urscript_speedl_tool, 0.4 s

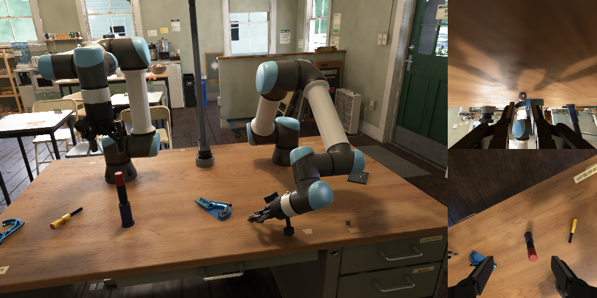R -374 329 876, 0 100 -1, -96 1 29, 85. L 93 621 921, -60 59 54, -67 -1 -74, 25. Camera 659, -2 37 93, 100 4 0

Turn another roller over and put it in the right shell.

speedl(in_tool([0.000, 0.000, 0.000, 0.00, 0.00, 0.00]), a=5) # right
rq_move(1) # right
speedl(in_tool([0.011, 0.001, 0.031, 0.02, 0.00, 0.01]), a=5) # left
rq_move(180) # left
